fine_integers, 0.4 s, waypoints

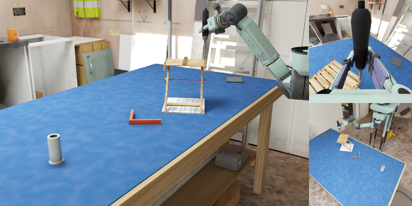R 788 -382 345, 81 -47 -35, -50 -87 1, 28. Base. Camera 27 1085 529, 56 -77 -32, -81 -58 -1
78812,-38170,34544,22789,-5948,15844,2810,0,0,0

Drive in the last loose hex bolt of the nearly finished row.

78718,-38091,33707,22792,-5955,15843,66,-1,-12,-1
